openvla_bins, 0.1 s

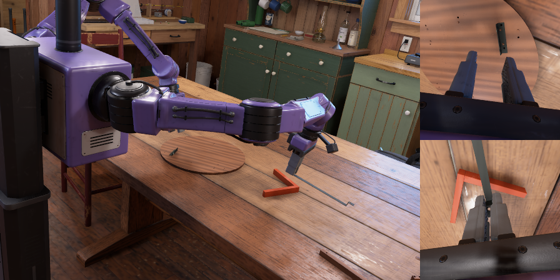R 252 89 1285, -26 84 48, -57 27 -78, 9. L -119 -40 1470, 15 96 23, -77 -3 63, 36. Base. Camera 639, 12 -92 -38

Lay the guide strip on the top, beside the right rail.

115 114 132 137 125 139 0 128 124 128 125 148 120 98 128 128 128
